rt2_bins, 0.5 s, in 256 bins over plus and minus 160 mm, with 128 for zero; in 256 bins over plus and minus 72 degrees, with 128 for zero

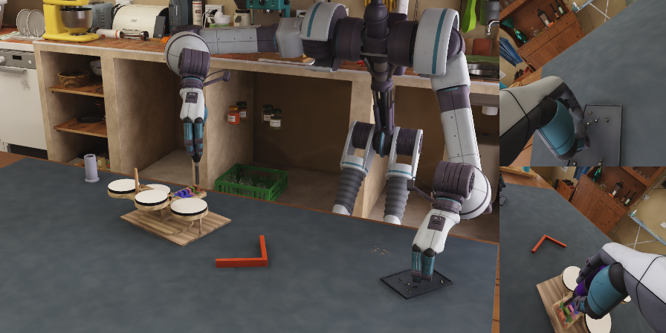R 642 -369 975, -2 1 -100, 94 34 -1, 25, tips 22 36 153, 33 80 154, 9 82 154. L 759 316 789, 3 -3 -100, -100 2 -3, 0, tips 24 -44 133, 27 -72 136, 9 -54 92. Base. Camera 2017 472 1547, -84 -41 -37, -44 90 0

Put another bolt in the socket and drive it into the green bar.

0 128 128 128 128 128 128 234 128 128 128 128 128 128 128 128 128 128 128 128 128 128 128 255 128 128 128 128 128 128 128 128 128 128 128 128
